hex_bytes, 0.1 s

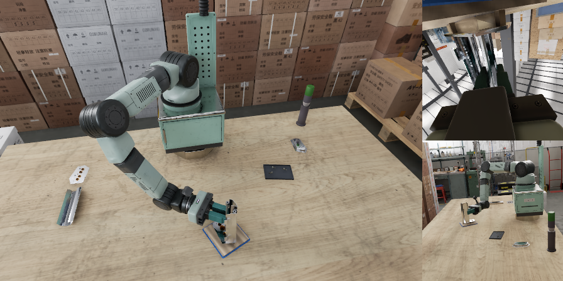R 48 704 456, 93 -1 -36, 36 1 93, 19. Camera 800, -1 65 76, 100 1 0

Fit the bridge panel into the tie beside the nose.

8017FE7F57F97E5802A27
